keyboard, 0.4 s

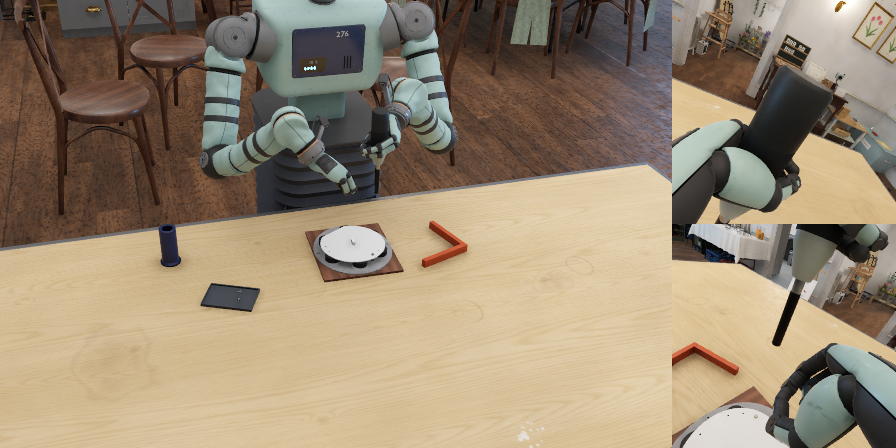R 44 877 1531, 38 89 27, 59 -1 -81, 0, tips 15 35 90, 17 42 91, 5 38 53. L 70 742 1479, -85 32 -43, -49 -14 86, 0, tips 15 -40 101, 19 -50 104, 5 -39 101. Base. Camera 1050, 1 53 85, 100 -2 0

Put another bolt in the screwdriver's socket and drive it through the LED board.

R> d1 f6 L> d1 f6
